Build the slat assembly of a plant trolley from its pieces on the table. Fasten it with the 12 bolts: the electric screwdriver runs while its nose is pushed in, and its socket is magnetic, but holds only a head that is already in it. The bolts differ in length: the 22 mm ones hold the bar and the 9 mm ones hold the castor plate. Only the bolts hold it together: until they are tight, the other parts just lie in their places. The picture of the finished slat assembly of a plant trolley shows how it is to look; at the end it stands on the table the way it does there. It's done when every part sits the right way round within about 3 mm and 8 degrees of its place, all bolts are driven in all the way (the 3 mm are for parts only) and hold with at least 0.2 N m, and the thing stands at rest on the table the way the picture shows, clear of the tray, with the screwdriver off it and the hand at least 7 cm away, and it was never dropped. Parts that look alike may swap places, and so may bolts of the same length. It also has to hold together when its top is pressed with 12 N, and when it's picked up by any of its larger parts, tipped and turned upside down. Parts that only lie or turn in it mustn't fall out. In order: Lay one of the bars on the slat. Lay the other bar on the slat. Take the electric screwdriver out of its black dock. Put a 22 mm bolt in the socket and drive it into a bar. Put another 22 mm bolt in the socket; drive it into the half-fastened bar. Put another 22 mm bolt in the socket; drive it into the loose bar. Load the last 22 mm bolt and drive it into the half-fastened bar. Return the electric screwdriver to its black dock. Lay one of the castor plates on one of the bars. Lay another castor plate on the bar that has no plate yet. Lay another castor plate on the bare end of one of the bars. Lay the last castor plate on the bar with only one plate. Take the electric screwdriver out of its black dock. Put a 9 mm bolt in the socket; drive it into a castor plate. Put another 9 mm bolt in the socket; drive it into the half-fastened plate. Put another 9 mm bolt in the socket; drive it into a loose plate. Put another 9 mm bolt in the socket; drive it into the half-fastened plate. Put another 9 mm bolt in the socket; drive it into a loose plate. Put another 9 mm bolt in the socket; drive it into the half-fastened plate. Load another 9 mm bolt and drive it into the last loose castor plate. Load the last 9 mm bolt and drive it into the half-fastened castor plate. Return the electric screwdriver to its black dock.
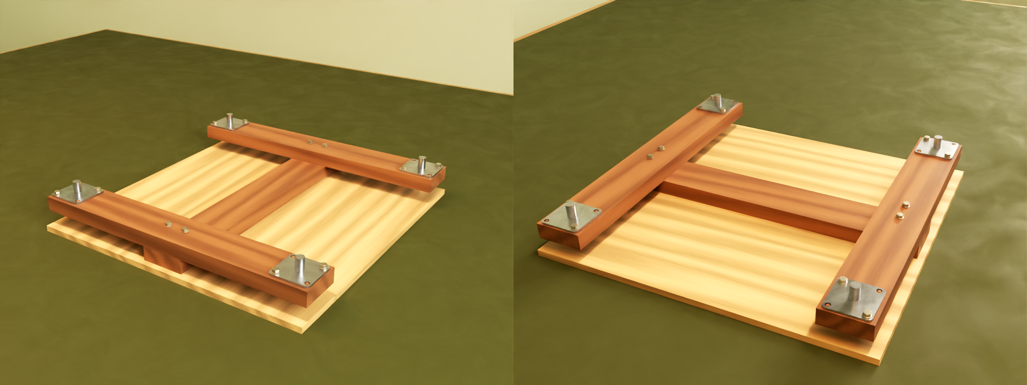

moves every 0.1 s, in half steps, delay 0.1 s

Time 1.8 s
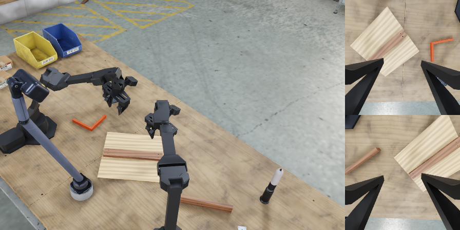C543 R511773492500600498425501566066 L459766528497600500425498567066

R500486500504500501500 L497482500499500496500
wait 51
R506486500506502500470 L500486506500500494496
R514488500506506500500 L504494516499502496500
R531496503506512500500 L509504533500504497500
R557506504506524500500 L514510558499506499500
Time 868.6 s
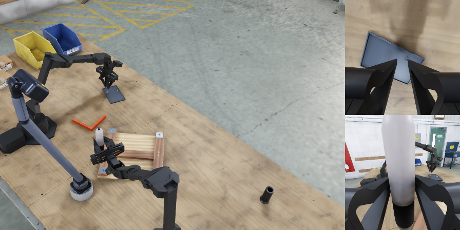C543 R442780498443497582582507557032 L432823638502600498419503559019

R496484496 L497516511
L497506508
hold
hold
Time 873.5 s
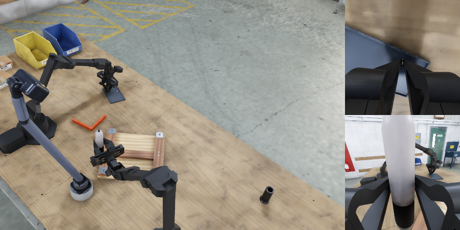C543 R442782498443497582582507557032 L432834640502600500421502561006

hold
L496498504
L500484508503500497500
L504470513506500494500
L508462511507500493500
L513458510
L515464510506500494500
L517474509504498496500
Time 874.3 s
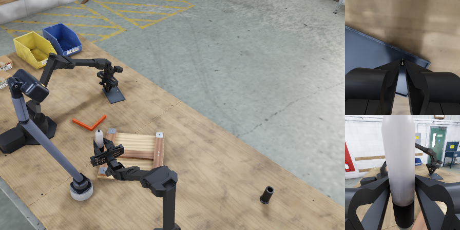C543 R442782498443497582582507557032 L432834640502600499421502561006

L521478510
L521484510
L520488509
L518490507503500497514
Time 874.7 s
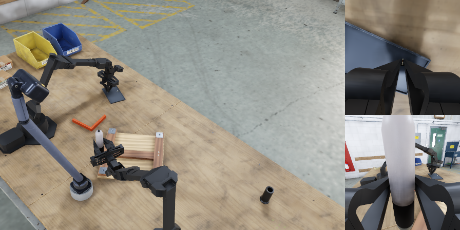C543 R442782498443497582582507557032 L433834641502600500420502561006

L515488507503500497509
R496474496
L514474509506502494500
R494476494 L515462510507502493500
R495478491 L514452509
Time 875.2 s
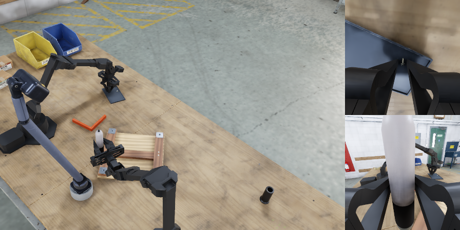C543 R442782498443497582582507557032 L433834641502600499420502561015

R493480490 L514446509
R493482490 L514440509509500492500
R495482491 L515436510
R496482493 L515440510
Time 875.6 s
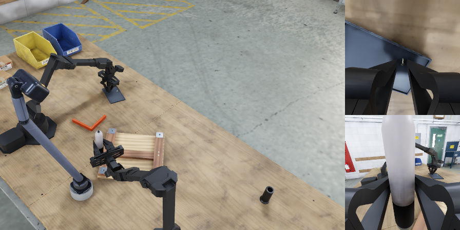C543 R442782497443497582582508557032 L433833641501600499420502561015

L515444510
hold
hold
hold
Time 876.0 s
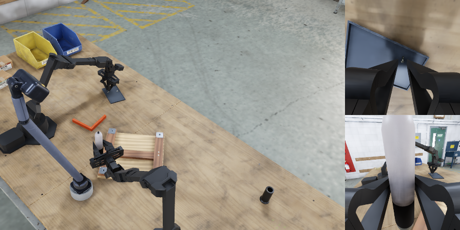C543 R442783496443497582582508557032 L433831641502600499421502561015

hold
hold
hold
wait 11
L513460507507506493505
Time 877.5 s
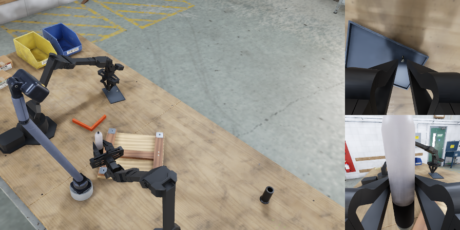C543 R442783496443497582582508557032 L433831641502600499421502561015

L510462504507514493500
L508464503507532496500
L507464502507552496500
L507466502507576496500
